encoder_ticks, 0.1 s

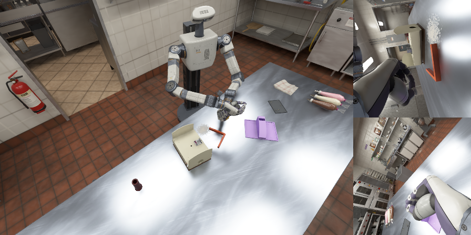R joints 68 24 -60 66 106 -29 56, 741 17 282, -2 100 -5, 97 0 -25, 0, tips 15 30 123, 21 39 121, 5 37 120, -10 39 73, -22 37 72. L joints 40 11 -47 85 30 -33 -57, 684 -64 99, 87 -7 -49, -1 99 -16, 0, tips 18 -40 106, 19 -51 107, 7 -43 69, -10 -41 61, -21 -40 55. Torso joints 629. Base. Camera 1346 -597 1075, -64 17 -75, 32 94 -7
2823,2317,1367,2803,3255,1721,2690,0,15,30,123,21,39,121,5,37,120,-10,39,73,-22,37,72,2507,2171,1511,3015,2386,1672,1398,0,18,-40,106,19,-51,107,7,-43,69,-10,-41,61,-21,-40,55,629,0,0,2048

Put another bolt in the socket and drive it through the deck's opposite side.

2843,2332,1343,2809,3221,1747,2737,0,17,34,123,19,35,120,5,39,121,-10,40,66,-22,39,59,2494,2172,1518,3034,2376,1660,1410,0,18,-38,105,19,-55,107,6,-44,71,-10,-40,63,-21,-40,58,629,0,0,2048
